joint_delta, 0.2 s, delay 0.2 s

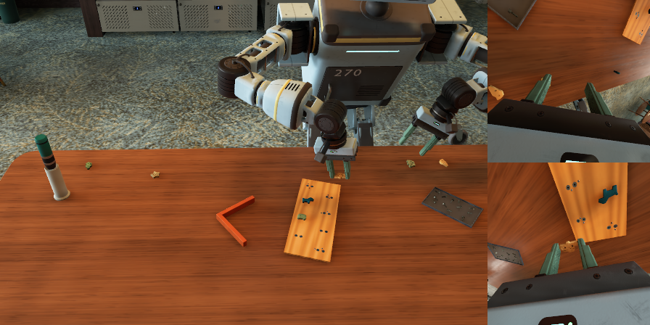R joints 118 41 -94 103 -85 72 -97, 511 -141 94, -1 25 -97, -39 -89 -23, 35. L joints 108 52 -85 131 -94 67 63, 386 116 98, 1 -41 -91, -26 -88 40, 66. Torso joints 364. Base. Camera 1445 -440 893, -78 1 -63, 2 100 0

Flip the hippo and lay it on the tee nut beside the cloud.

R517444429465431558498493 L527413430519428673714500
